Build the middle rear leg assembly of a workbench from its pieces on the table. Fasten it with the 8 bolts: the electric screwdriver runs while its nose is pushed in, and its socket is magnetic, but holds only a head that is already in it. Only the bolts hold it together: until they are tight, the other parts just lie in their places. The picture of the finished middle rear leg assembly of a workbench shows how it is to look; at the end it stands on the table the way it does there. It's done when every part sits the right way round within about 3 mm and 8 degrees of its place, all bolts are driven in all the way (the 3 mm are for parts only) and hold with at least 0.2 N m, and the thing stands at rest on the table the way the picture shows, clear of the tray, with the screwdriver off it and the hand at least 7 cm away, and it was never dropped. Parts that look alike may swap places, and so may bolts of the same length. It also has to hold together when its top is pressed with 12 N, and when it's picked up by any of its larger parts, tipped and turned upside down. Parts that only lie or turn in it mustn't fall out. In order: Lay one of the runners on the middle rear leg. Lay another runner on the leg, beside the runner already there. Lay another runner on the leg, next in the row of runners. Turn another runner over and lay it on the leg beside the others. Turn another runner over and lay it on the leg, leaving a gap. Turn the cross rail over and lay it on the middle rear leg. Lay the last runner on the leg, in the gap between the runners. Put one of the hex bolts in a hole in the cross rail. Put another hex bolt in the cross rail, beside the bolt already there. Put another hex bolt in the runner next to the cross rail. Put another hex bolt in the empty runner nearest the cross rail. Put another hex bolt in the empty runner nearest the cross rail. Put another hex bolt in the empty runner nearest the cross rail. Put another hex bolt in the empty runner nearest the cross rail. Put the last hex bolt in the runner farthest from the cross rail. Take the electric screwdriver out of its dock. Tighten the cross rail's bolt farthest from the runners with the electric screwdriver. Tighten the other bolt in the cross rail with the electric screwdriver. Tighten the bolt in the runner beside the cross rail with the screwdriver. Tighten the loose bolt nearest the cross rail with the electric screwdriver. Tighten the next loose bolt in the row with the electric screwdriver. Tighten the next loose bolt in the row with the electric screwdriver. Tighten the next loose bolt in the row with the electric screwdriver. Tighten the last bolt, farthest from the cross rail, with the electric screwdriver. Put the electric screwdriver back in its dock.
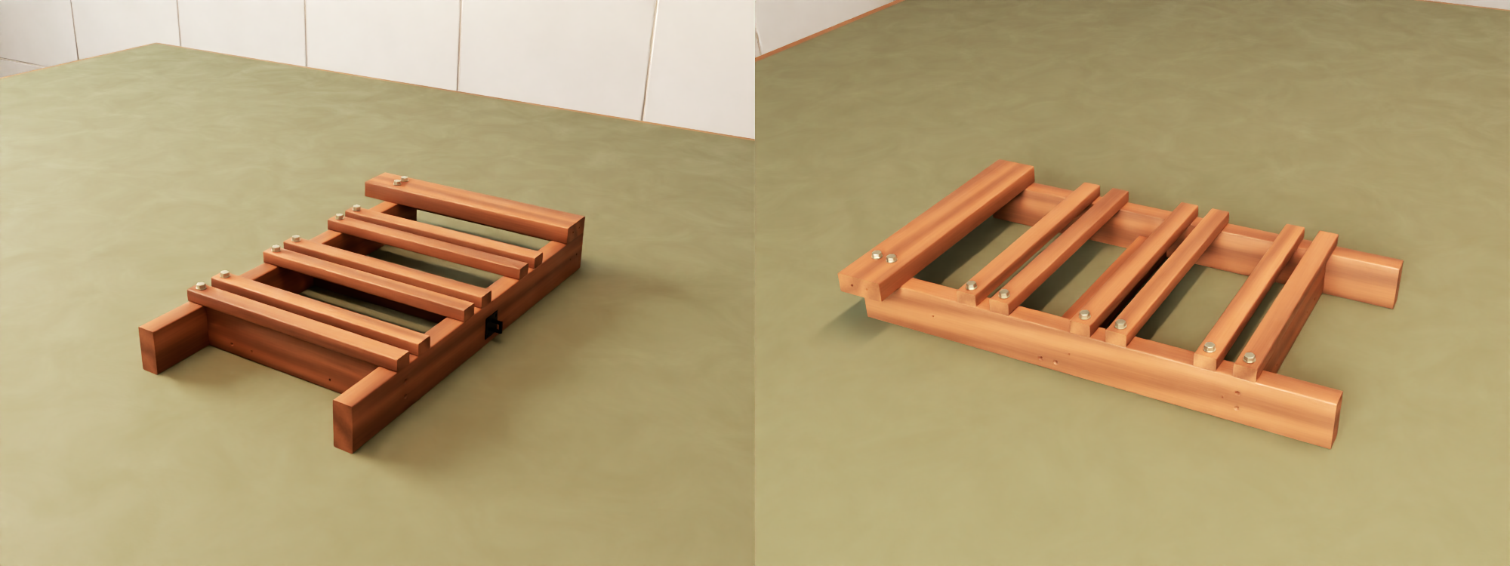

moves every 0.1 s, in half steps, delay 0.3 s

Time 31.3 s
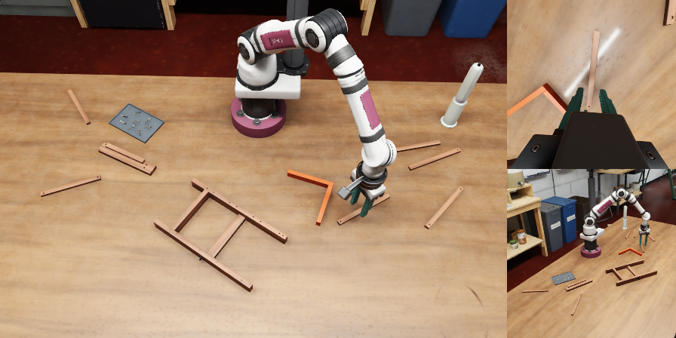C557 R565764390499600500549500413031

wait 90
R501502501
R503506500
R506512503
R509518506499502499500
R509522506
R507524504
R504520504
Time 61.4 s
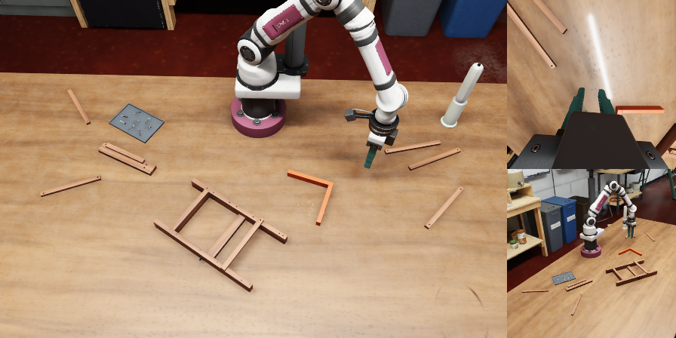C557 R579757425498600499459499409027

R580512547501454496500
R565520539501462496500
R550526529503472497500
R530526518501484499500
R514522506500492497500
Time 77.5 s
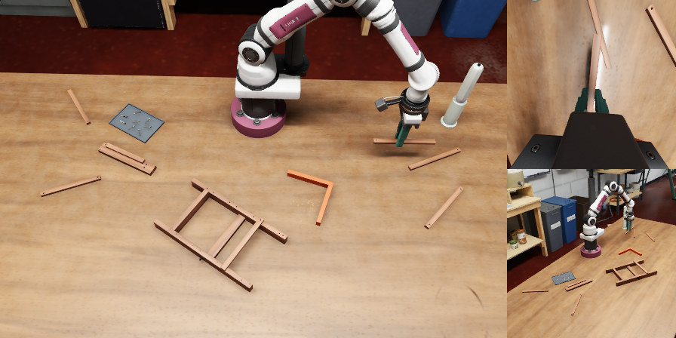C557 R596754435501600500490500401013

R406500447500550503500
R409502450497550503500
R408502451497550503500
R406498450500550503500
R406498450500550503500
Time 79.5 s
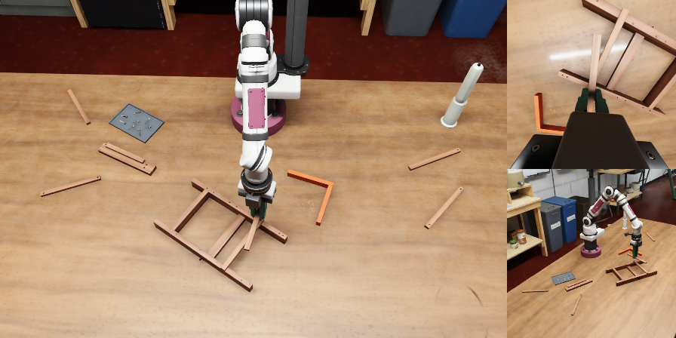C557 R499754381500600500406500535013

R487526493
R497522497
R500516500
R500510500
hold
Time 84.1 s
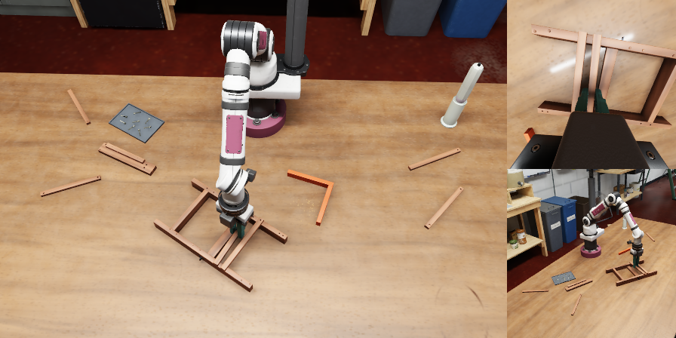C557 R488764374499600499416500554013

R500502500500500500514
R500502500500500500505
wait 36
R500494500
R503484500
R513476507500502500500
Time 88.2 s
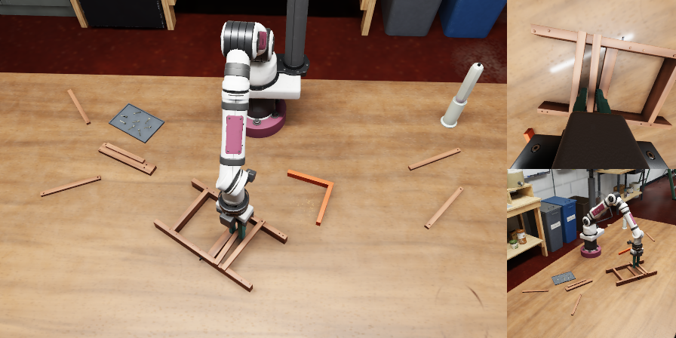C557 R488764374499600499416500554018

R527472513500504500500
R547474518500506500500
R564482526501508499509
R582490536501510499500
R594496539501512499500
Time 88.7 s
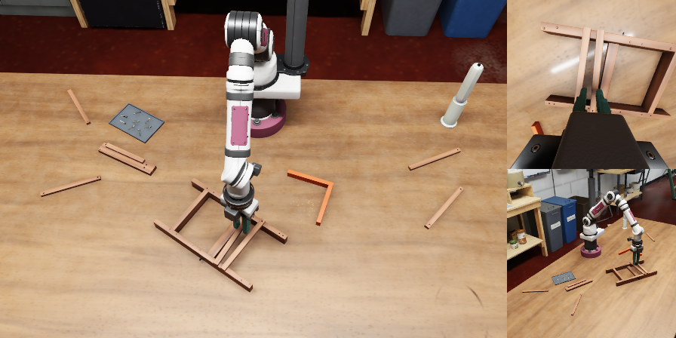C557 R492759376499600499417500556018

R598500540501512499500
R598504540501512499500
R596502539500512497500
R596500539501512496500
R596498539503512497500
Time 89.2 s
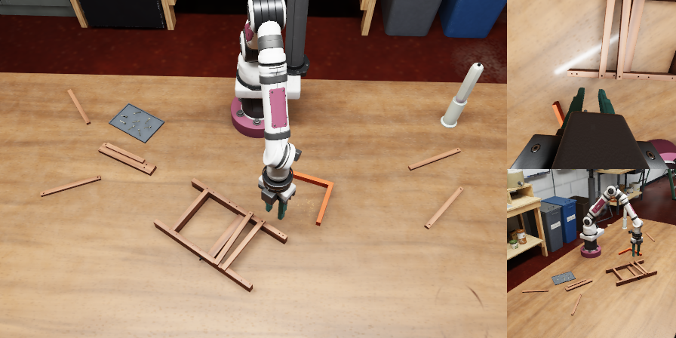C557 R515757385498600499423499563027

R596498539503512497500
R598500537501512496500
R598500537501512496500
R598500537500512497500
R598500537500512497500
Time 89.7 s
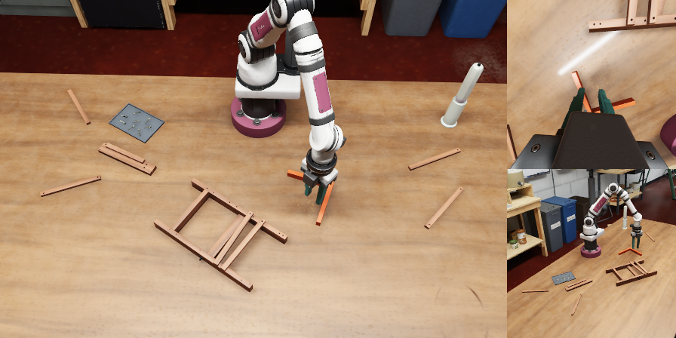C557 R540757396498600499430499572027

R598502537501512496500
R598502537503512497500
R599502539503512497500
R598500540501512496500
R598500540501512496500
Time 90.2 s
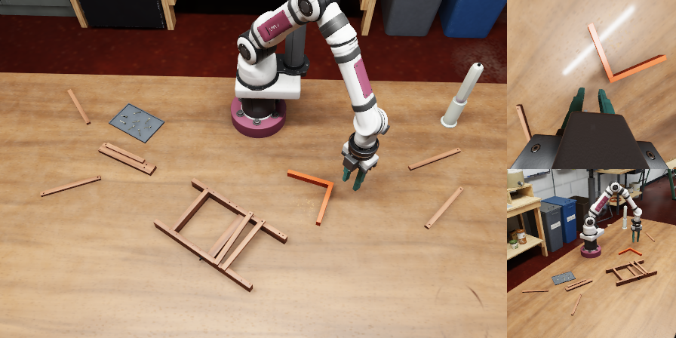C557 R566757406499600499439500579027

R596500539500512497500
R598500540500510497500
R596500542501510496500
R599500542503512497500
R601502540501512499500
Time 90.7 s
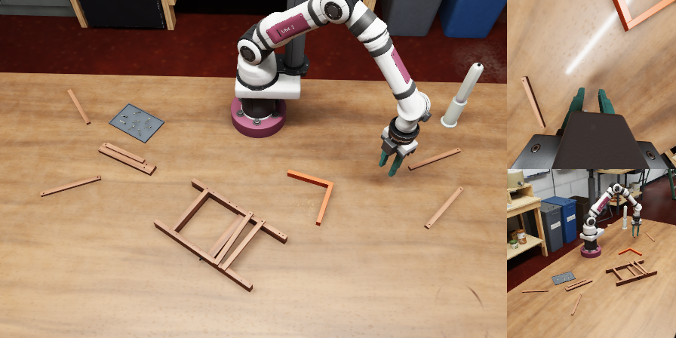C557 R591757416499600499448500585027

R599502539500512497500
R598500537501512496500
R595504537501512496500
R589510535500510497500
R571520528500508497500
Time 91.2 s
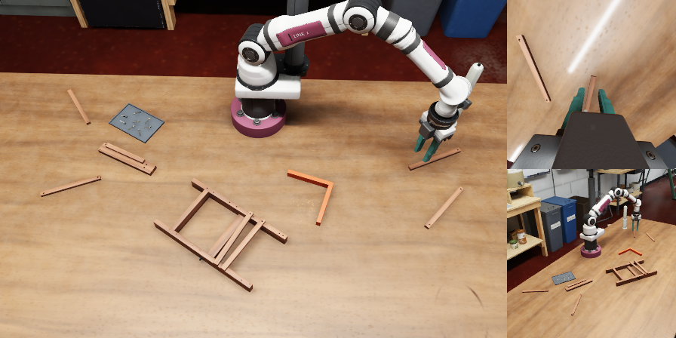C557 R617756427499600500457500590027

R551528519500506497500
R531528511
R514522503
R506514500
hold
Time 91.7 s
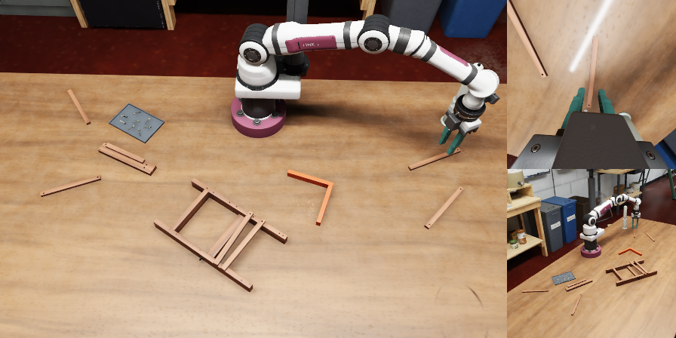C557 R635761434499600500464500593027

hold
hold
hold
hold
hold
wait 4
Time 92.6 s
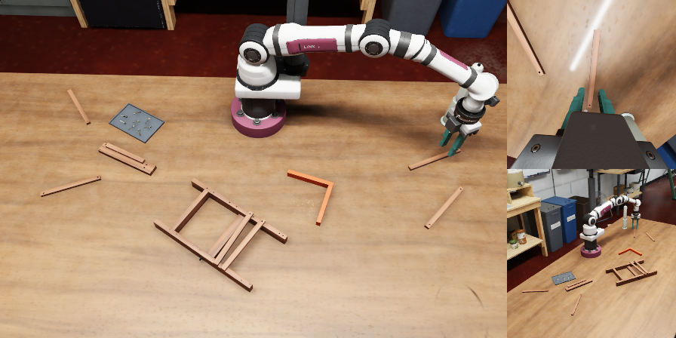C557 R636763435500600500464500593027

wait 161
R499504499
R494508497
R490516496
R489520494
R487524496
R489524497
R491520497
R496516499
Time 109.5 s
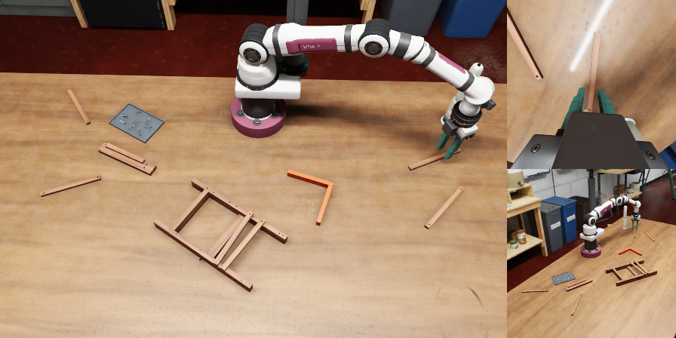C557 R634766434500600500464500593027

R500512500
R501506501
R501502501
R501500501501500499496
R500500500
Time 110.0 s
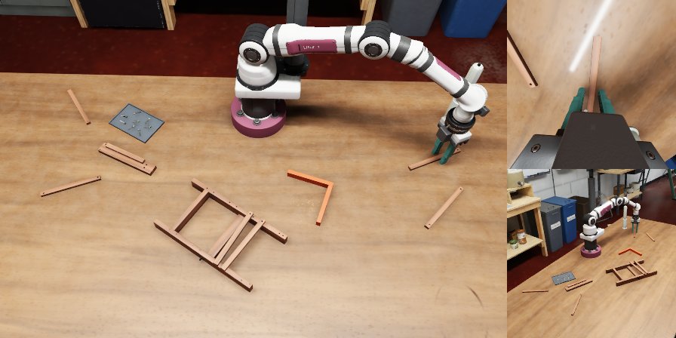C557 R633771433500600500464500593027

hold
R500500500500500500496
hold
R500500500500500500496
hold
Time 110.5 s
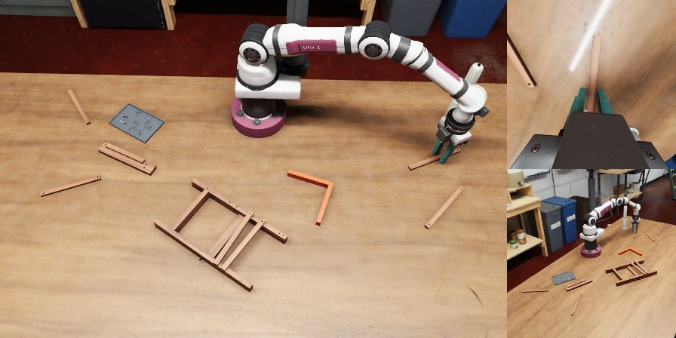C557 R633772433501600501464500593023

R500500500500500500496
hold
R500500500500500500497
hold
R500500500500500500497
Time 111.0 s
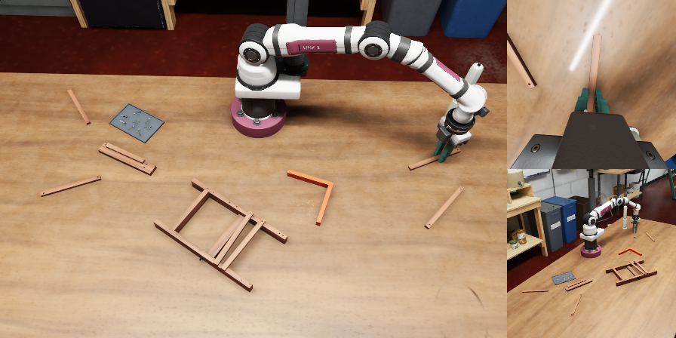C557 R633772433501600501464500593013

R500500500500500500497
R500500500500500500497
R500500500500500500497
R500500500500500500497
R500500500500500500497
R500500500500500500497
R500500500500500500497
R500500500500500500497
R500500500500500500497
R500500500500500500497
R500498500500500500497
R500490500500500500497
R500480500499500501497
R500464497499500501497
R497452497500500500497
R490442496500498500497
R479442493500498500497
R457456486501496501497
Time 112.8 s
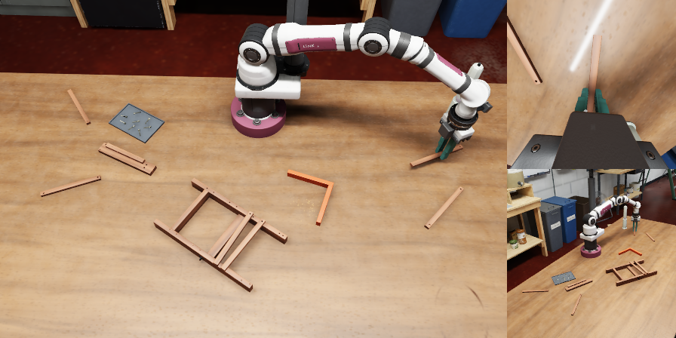C557 R633766433500600500464500593013

R436472479501494501497
R418486475501492501497
R405496471500490503497
R402498468500488503497
R401498467500490503497
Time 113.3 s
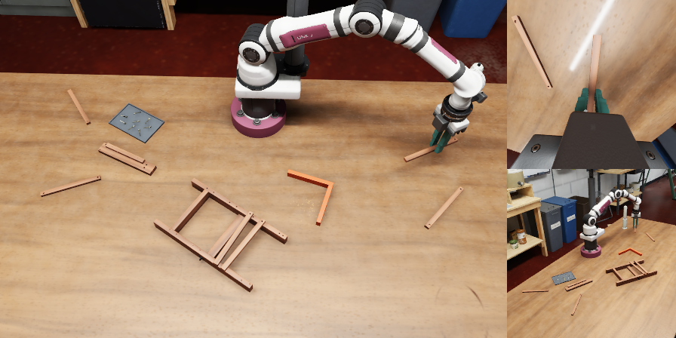C557 R622754429501600501461500592013

R399500465500490503497
R399500465500490503497
R399502465500490503497
R399502465499490504497
R398502467499488504497
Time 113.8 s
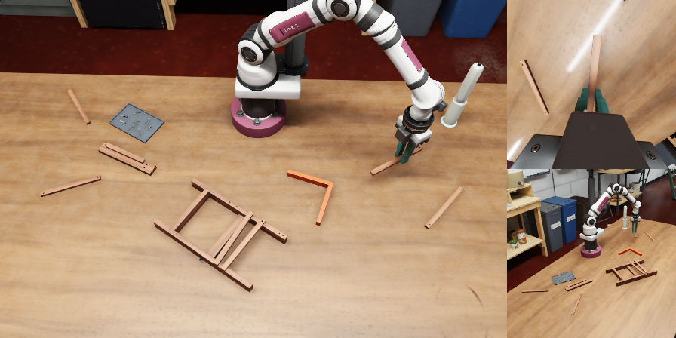C557 R596754421502600501452500588013

R395504467500488503497
R395504467500490503497
R397500465500490503505
R399498463499490504500
R401498461499490504500
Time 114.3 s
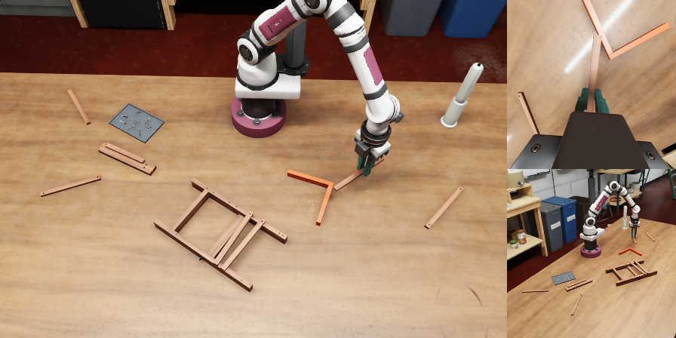C557 R569754412501600501443500582013

R401500464499490504500
R401502467499490501500
R399500465499490501500
R398500467499488504500
R398500467499488504500
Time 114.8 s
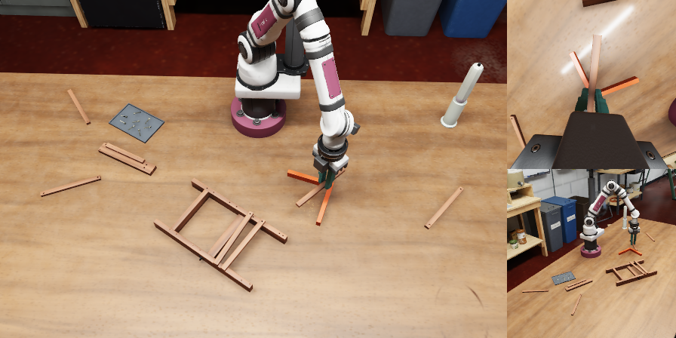C557 R543754402501600501436500577013

R399500468499490504500
R398500470499490504500
R398502470500490503500
R398502467500490503500
R398500464499490504500
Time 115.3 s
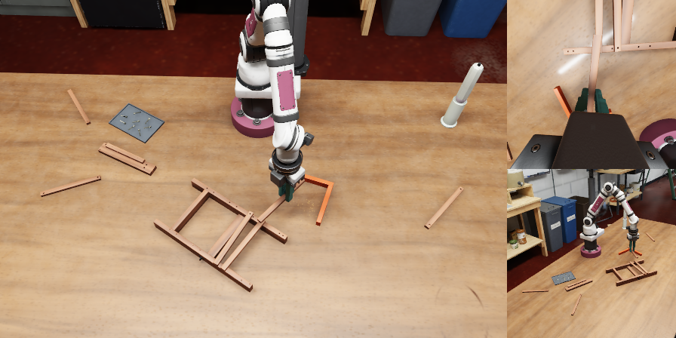C557 R517754394501600500429501570013

R398502464499490504500
R405504465499490504500
R418512472500490503500
R436518479
R459526488499496501500
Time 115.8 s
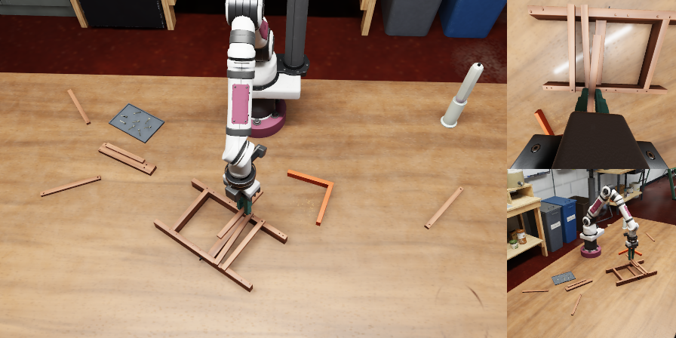C557 R490754385501600500422501563013

R477528495
R490524499
R497516500
R500510500
R500506500
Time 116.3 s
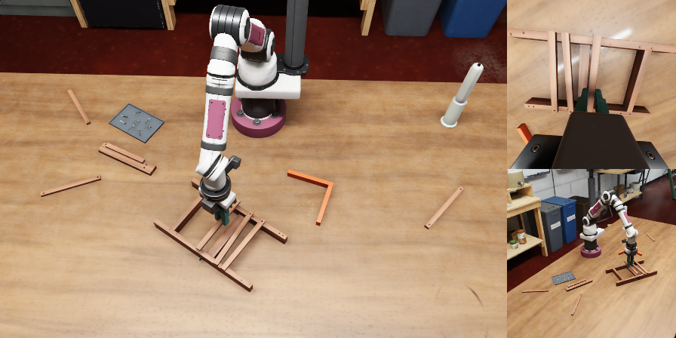C557 R478760381500600500419500559013

hold
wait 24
R500502500
R500506500
R500510500
R499510499
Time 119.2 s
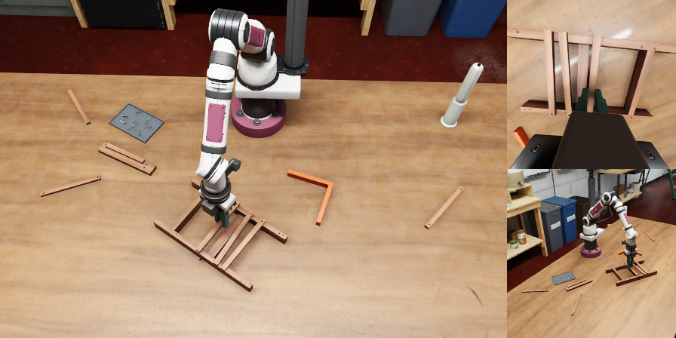C557 R478762381500600500419500559013

R500508497
hold
hold
hold
hold
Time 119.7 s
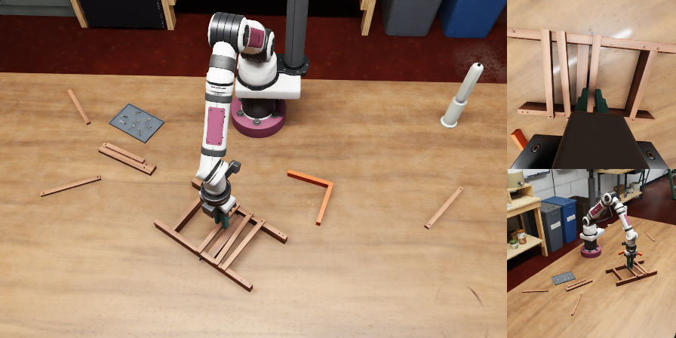C557 R478764381500600500419500559013

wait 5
R500502500499500501515
R500502500499500501505
R500502500500500500500
R500502500
hold
hold
hold
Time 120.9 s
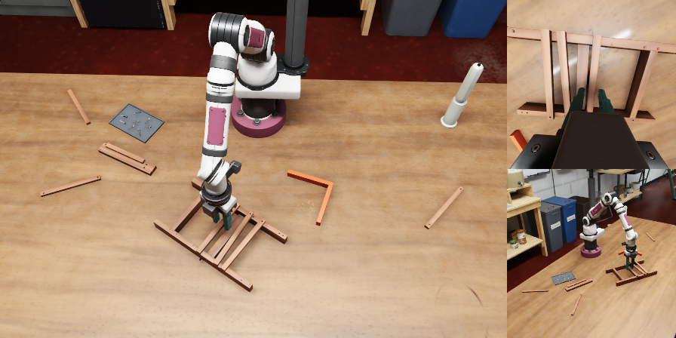C557 R478764381499600500419500559022

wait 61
R500492500
R503484500500498500500
R514478500500492500500
R528474500501482499500
R551474500500468497500
R572482498500454497503
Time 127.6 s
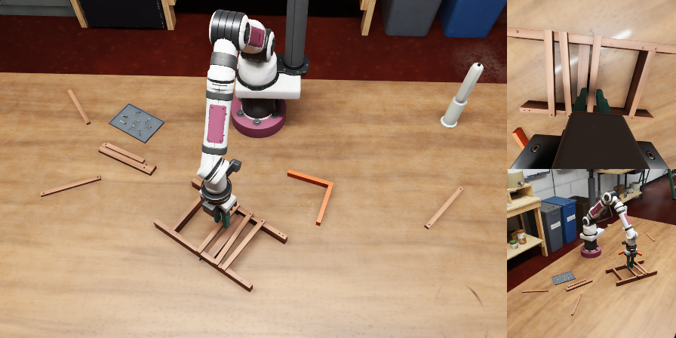C557 R478762381500600500419500558018

R589490498501446496500
R599496499503440494500
R602498499500436494500
R602498496500434494500
R602500496499436493500
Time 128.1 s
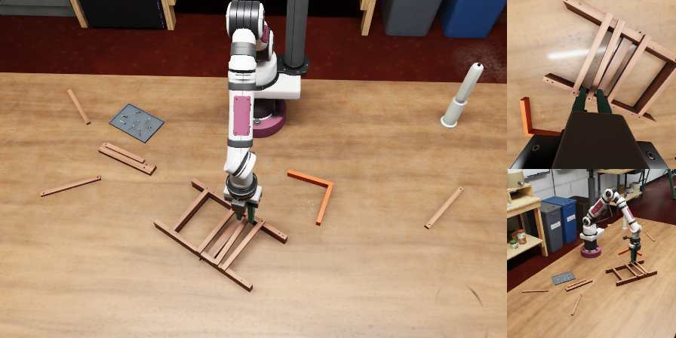C557 R496757381501600501403501524021

R600500498499436493500
R599500499499436493500
R602500499499436493500
R603502498497436492500
R602504496497436492500
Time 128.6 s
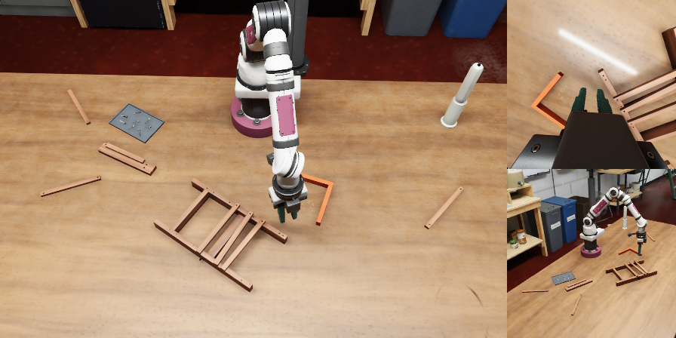C557 R522756381504600502406504466021

R602502496497436492500
R602498496497436492500
R605498496496436490500
R605500496496436490500
R605500496493436490500
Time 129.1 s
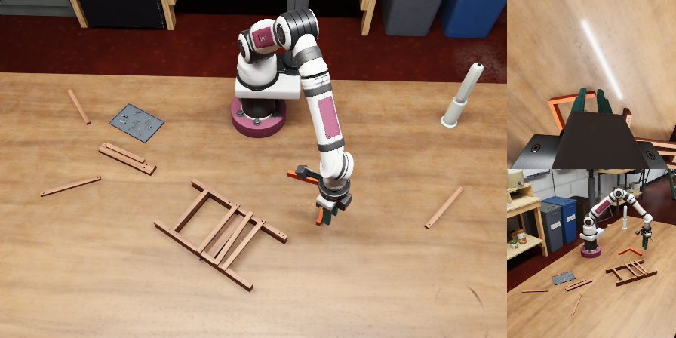C557 R549757381507600504442507419021

R605498496493436490500
R603500498493436490500
R602502499493436490500
R600502501493436490500
R602504499491438489500
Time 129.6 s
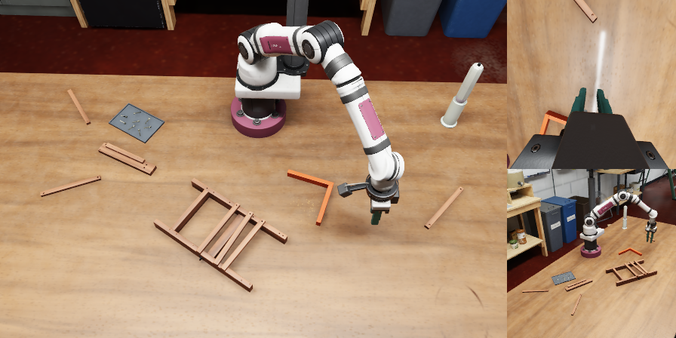C557 R576756380511599505497506400021

R599506499491440489500
R592508501491444489500
R575516498491456492500
R554524494494468494500
R531524494497482494500
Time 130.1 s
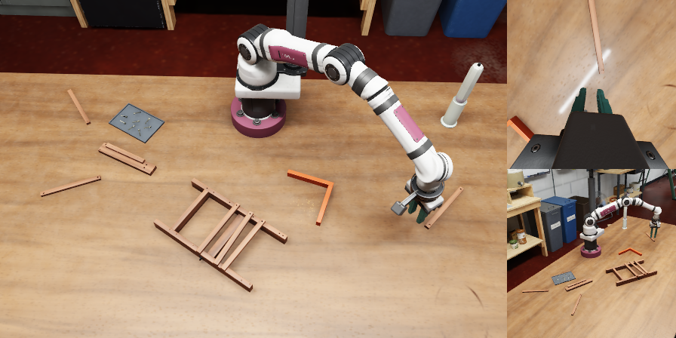C557 R601757380515599507552498415021

R513522496499492496500
R503514497
R501506499
hold
hold
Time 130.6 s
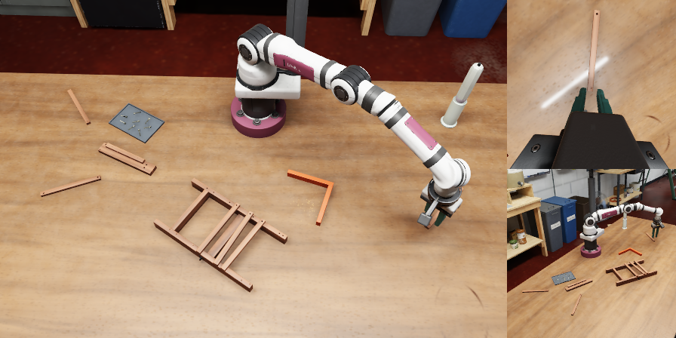C557 R611762380517598507569494427021

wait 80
R500502500
R500506500
R500512500
R499518501
R499524501
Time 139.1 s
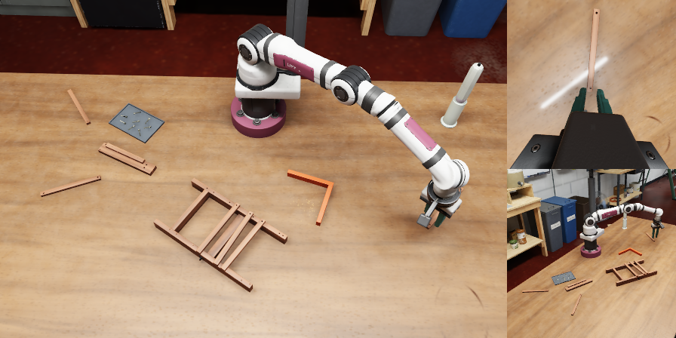C557 R611763380517598507568493427021

R500526503
R500524503
R501518501
R501512501
R501508501
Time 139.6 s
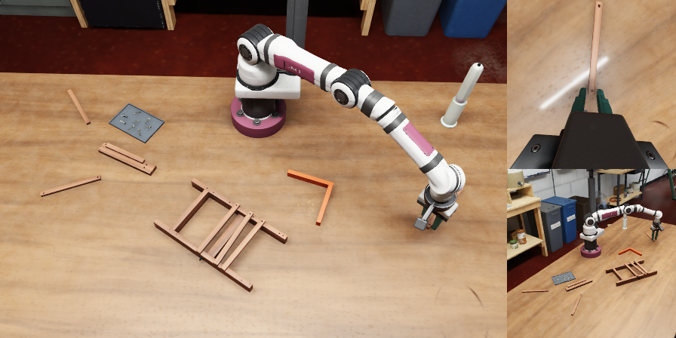C557 R611769380517598507568493427021

hold
R500502500
R500500500500500500497
hold
R500500500500500500497
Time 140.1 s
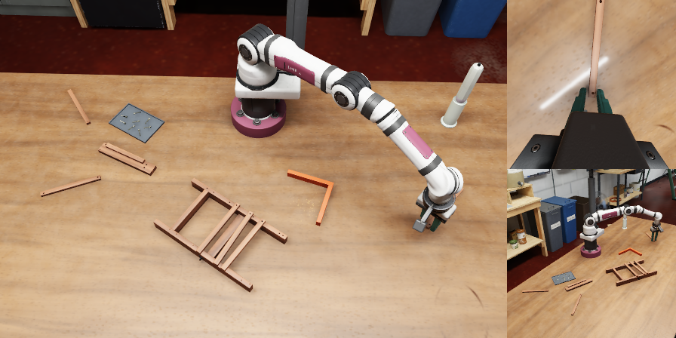C557 R611771380517598507568493427021

R500500500499500499497
hold
R500500500500500500497
hold
R500502500500500500497
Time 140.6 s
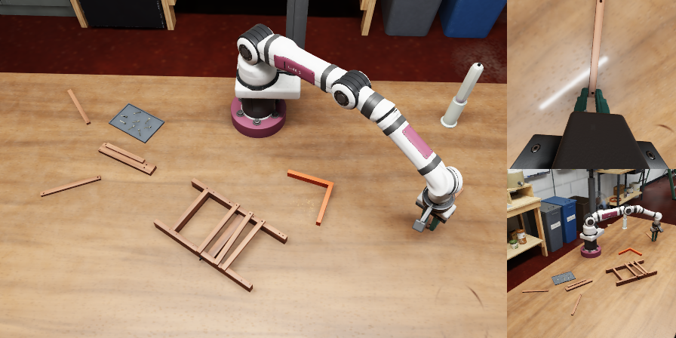C557 R611771380517598506568493427015

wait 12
R500498500
R500494500
R500482500
R500468500
R501450499
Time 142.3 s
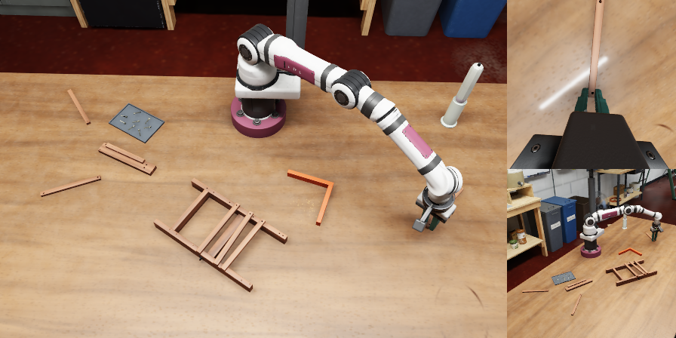C557 R611771380518598506568492427013

R499436499
R490428501497500506500
R475430506493500510500
R455438512486500517500
R432450517479500527500
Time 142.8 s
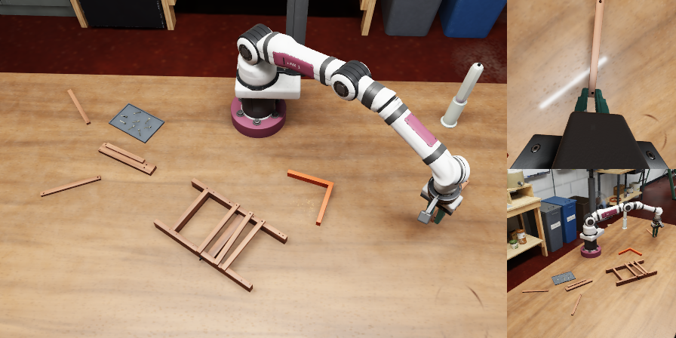C557 R611759380517598506568492427013

R417456522475500534500
R405458525471498538500
R398460526469498540500
R400462528468500541500
R404460526469500543500
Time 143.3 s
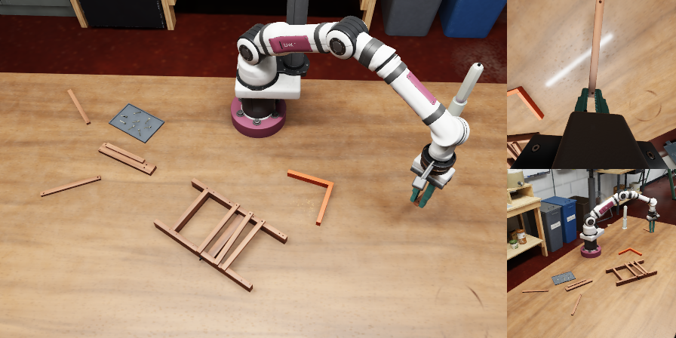C557 R595744384497599488570493429013

R407456523469500543500
R415460520469502543500
R434468516466502543500
R459478510464500543500
R482486507461500543500
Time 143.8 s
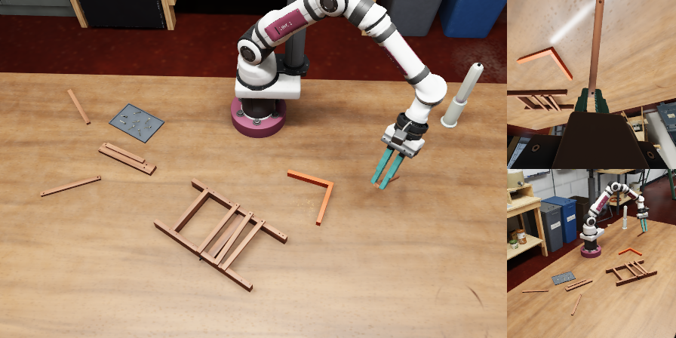C557 R570733391465585460572497431013

R494492506459502541500
R500494506459502541500
R503494506459500541500
R506492506459500541500
R507496507462500538500
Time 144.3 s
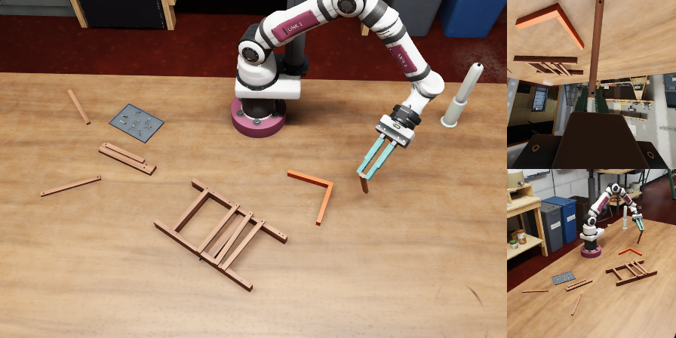C557 R562728393439548437572500431013

R510500510465500533500
R513508513473498524500
R514514514483498517500
R517520517490500510500
R521522518
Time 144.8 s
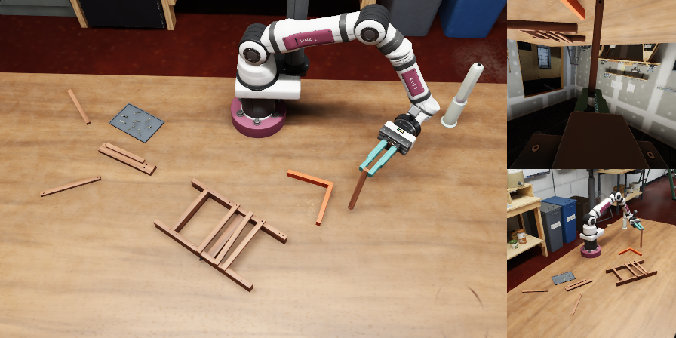C557 R565727396431503428572500430013

R524520521501500499500
R527518527506500497500
R529516531508500494500
R530516532514500486500
R531516531522500477500
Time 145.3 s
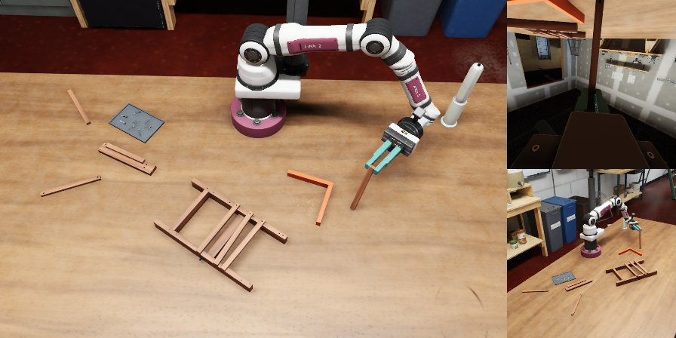C557 R570732401431496428572500431013

R534516534529498470500
R534516534537500466500
R533520532539500463500
R533526532539500460500
R533530535541500459500
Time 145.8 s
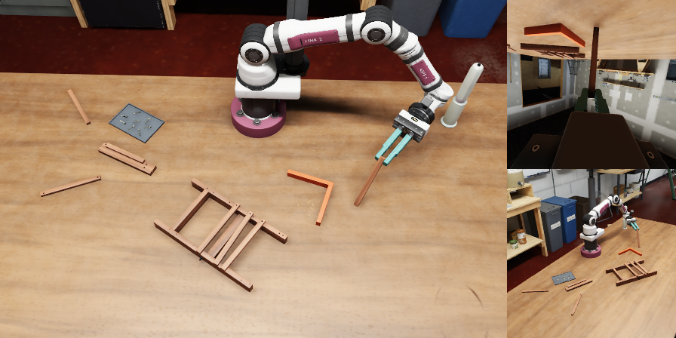C557 R578735409432517429572500431013

R534534537542500460500
R534540534542500460500
R533544532542500460500
R529548534541502459500
R526552531539502460500
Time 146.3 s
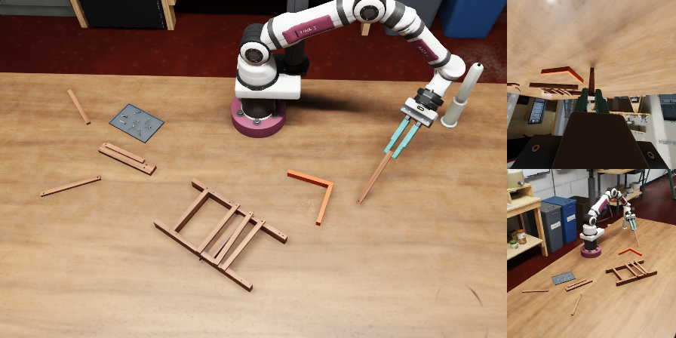C557 R587744419448567446572500431013

R523554525539500463500
R520556520537500466500
R516556515532500467500
R511554514528500472500
R509546511524500479500
